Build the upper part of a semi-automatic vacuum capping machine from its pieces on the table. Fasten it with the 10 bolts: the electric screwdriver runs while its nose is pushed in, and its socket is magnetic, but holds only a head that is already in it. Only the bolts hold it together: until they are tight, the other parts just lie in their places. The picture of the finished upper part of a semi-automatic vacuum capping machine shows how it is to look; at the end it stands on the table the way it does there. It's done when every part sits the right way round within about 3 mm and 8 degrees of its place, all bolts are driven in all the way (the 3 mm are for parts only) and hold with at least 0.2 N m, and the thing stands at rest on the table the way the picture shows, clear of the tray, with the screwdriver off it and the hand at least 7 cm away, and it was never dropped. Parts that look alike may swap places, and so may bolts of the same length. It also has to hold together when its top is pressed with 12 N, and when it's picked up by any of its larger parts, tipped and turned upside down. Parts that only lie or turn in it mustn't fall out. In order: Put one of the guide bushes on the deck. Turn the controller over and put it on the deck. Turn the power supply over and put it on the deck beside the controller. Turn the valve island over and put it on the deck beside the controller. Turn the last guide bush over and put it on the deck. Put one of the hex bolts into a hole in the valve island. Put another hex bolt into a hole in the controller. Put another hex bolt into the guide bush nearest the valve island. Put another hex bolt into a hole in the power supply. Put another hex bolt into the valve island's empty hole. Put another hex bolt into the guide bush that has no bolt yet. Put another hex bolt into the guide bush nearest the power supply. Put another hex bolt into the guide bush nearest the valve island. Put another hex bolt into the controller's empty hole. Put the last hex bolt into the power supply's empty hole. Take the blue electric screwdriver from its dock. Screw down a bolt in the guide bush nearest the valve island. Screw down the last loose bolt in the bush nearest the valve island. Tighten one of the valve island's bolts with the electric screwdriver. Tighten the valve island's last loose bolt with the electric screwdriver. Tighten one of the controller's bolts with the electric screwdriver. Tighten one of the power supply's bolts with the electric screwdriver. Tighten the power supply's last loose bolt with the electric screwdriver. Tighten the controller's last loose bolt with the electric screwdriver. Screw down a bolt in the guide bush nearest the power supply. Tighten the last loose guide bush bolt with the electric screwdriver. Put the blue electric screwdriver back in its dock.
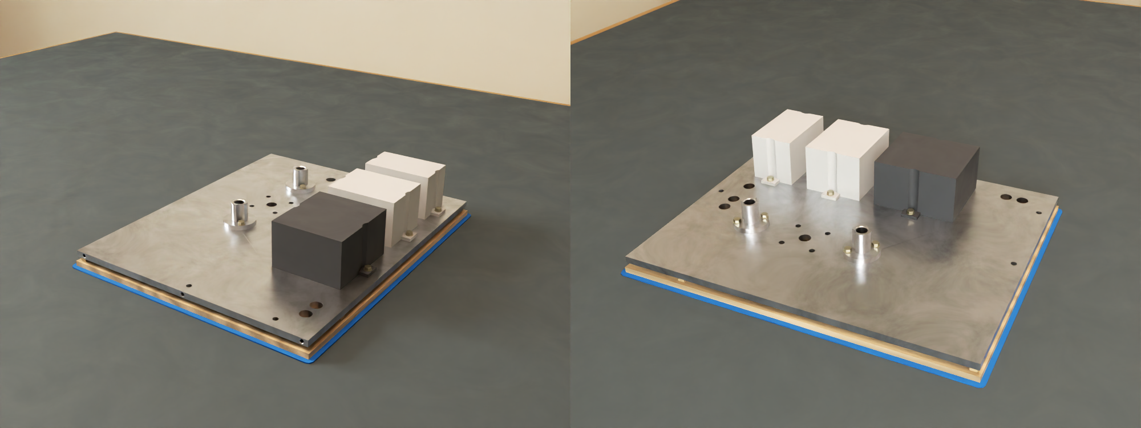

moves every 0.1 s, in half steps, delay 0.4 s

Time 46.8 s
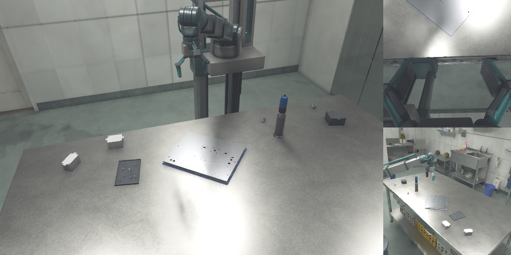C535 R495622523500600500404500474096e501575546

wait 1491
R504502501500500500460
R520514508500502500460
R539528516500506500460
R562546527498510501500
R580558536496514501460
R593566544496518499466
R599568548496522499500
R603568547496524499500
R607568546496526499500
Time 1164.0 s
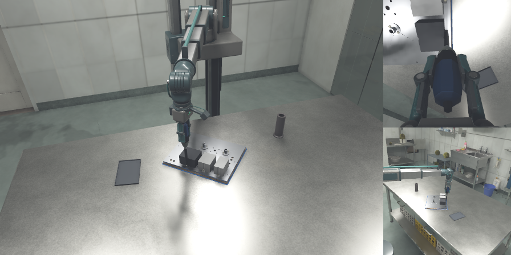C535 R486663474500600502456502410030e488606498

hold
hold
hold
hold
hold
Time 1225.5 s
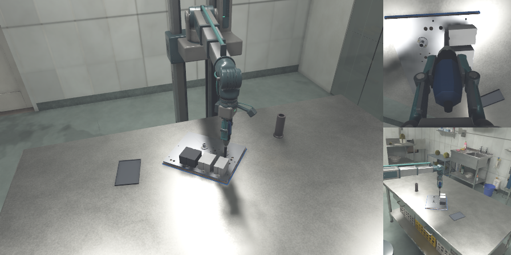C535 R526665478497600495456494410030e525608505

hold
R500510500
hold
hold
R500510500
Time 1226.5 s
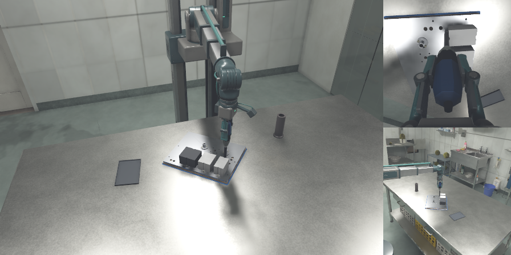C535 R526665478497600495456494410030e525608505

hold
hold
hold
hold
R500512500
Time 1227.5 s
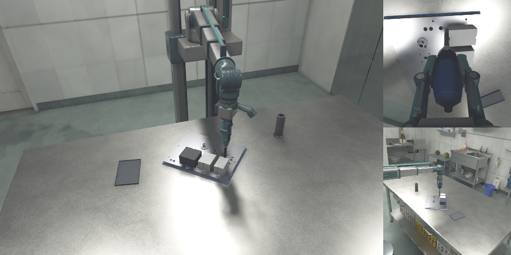C535 R526666478497600495456494410030e525609505

hold
hold
hold
hold
R500512500
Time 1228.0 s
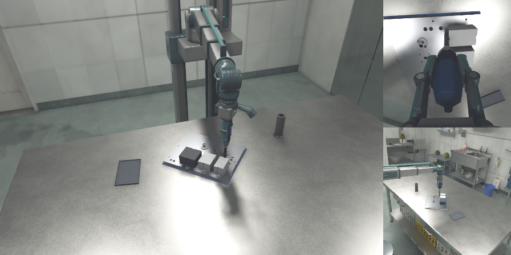C535 R526666478497600495456494410030e525609505

hold
hold
hold
hold
hold
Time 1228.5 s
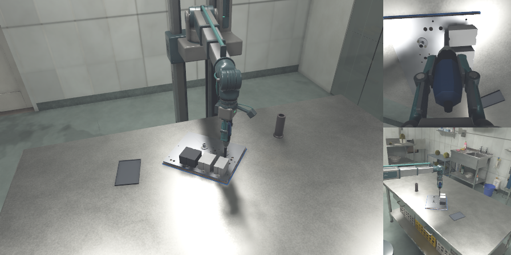C535 R526666478497600495456494410030e525609505

hold
hold
hold
hold
R500512500
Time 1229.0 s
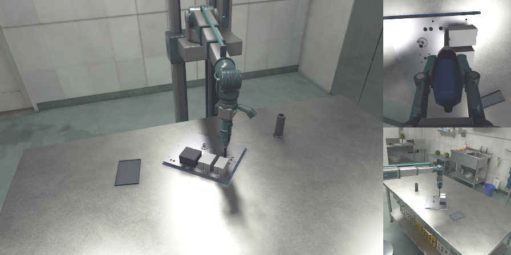C535 R526666478497600495456494410030e525609505

hold
hold
hold
hold
R500510500
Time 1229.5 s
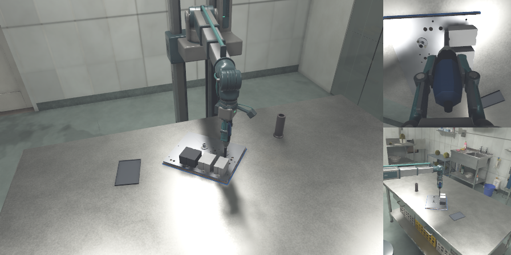C535 R526666478497600495456494410030e525609505

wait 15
R503496503
R505472509
R489462523
R459464542
R432476549
R423490546
R436502528
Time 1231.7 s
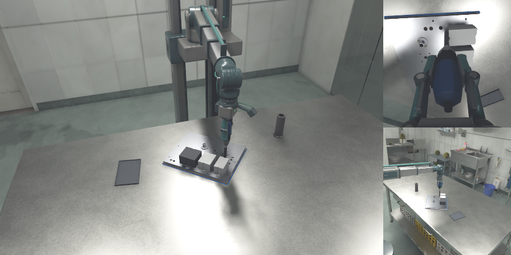C535 R526663479496600496456494410030e525606507

R456506509
R475508496
hold
hold
R499498498
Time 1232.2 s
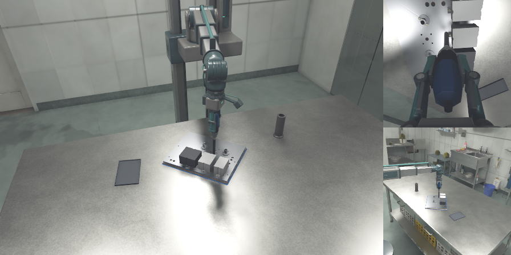C535 R513661487497600496456495410030e513604514

hold
hold
hold
hold
hold
hold
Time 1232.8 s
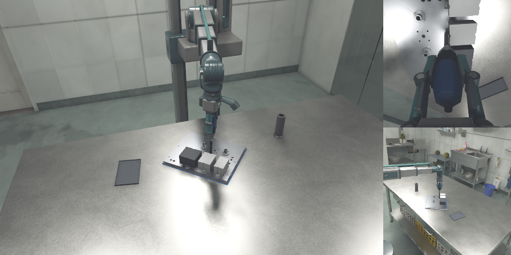C535 R512662486497600496456495410030e512605513

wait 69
R500502500
R501504497
R501506497
R501502497
hold
hold
hold
hold
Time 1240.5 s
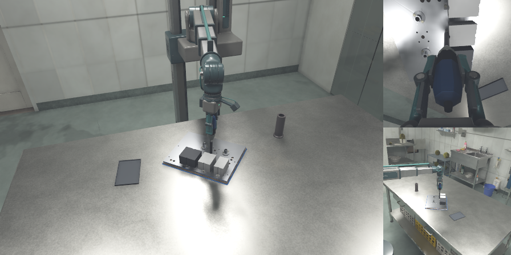C535 R512663485497600496456495410030e513606512

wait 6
R500502500
R500508500
R500512500
R500512500
R500514500
hold
hold
hold
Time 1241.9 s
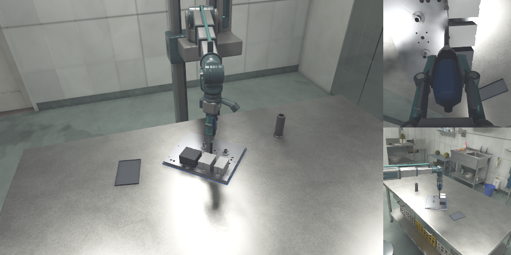C535 R512663485497600495456494410030e513607512

R500508500
hold
R498508501
R500510500
hold
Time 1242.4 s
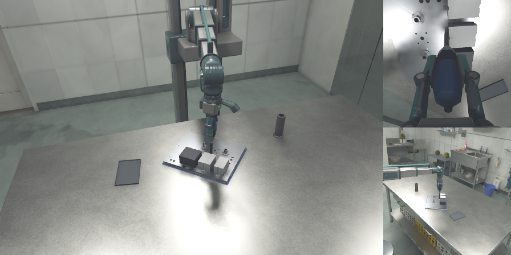C535 R512664485497600495456494410030e513608512

hold
R500510500
hold
hold
hold
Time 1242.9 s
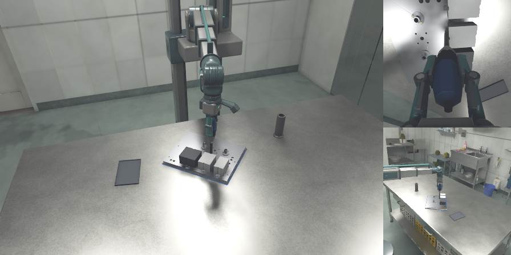C535 R512665485497600495456494410030e513608512

R500510500
hold
hold
R501510502
hold
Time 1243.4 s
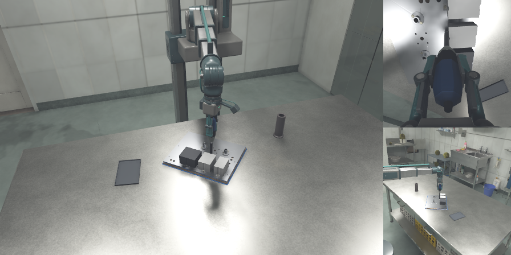C535 R512665485497600495456494410030e513608512

hold
R500510500
hold
R500512500
hold
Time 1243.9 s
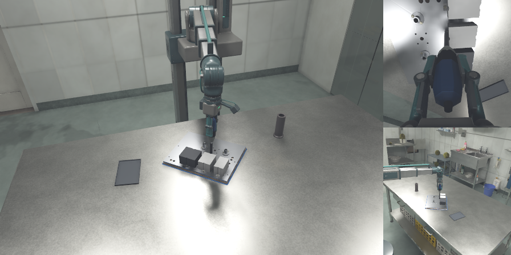C535 R512665485497600495456494410030e513608513

hold
hold
hold
hold
hold
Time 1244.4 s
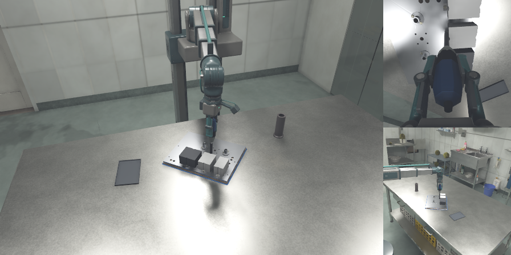C535 R512665485497600495456494410030e513609512

hold
hold
R500510500
hold
R500512500
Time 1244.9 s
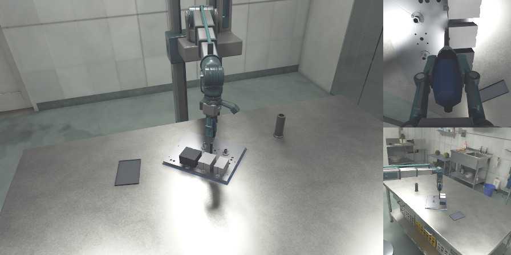C535 R512666485497600495456494410030e513609512

hold
hold
hold
hold
hold
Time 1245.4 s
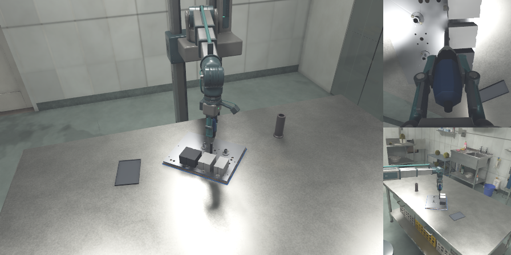C535 R512666485497600495456494410030e513609512

hold
hold
hold
hold
hold
